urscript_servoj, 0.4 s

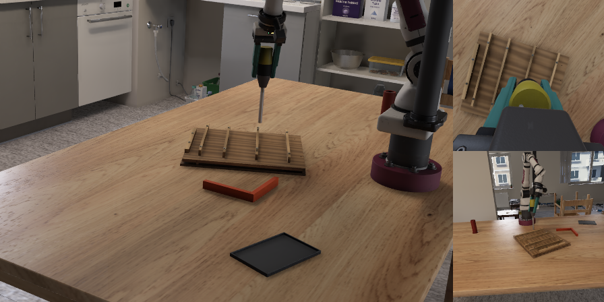R joints -16 16 105 -39 63 65, 399 38 218, 19 -26 -95, -81 -59 0, 38. Camera -309 1556 567, 44 -84 -32, -87 -49 6
servoj([-0.2820, 0.2836, 1.8399, -0.6838, 1.0990, 1.1354])
rq_move(135)

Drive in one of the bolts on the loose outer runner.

servoj([-0.5154, 0.2892, 1.8709, -0.6968, 1.1257, 1.3195])
rq_move(167)
